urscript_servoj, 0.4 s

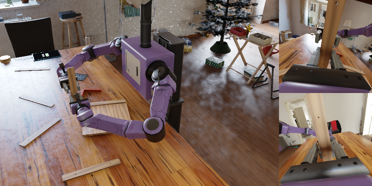R joints 57 53 113 108 146 46 -99, 475 -11 258, 0 100 0, 100 0 -1, 50. L joints 52 51 113 106 146 46 -104, 473 9 217, 0 -100 0, -100 0 1, 35. Torso joints 698. Base. Camera 701 1264 987, -37 -77 -52, -90 44 0
servoj([1.0010, 0.9211, 1.9703, 1.8800, 2.5563, 0.8035, -1.7200]) # right
rq_move(120) # right
servoj([0.9102, 0.8948, 1.9687, 1.8442, 2.5419, 0.8092, -1.8183]) # left
rq_move(159) # left
set_torso([0.698])
set_base([0.000, 0.000, 0.0000])

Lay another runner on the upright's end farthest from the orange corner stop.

servoj([0.9919, 0.9172, 1.9753, 1.8779, 2.5628, 0.8031, -1.7309]) # right
rq_move(109) # right
rq_move(185) # left
set_base([0.000, 0.000, 0.0003])
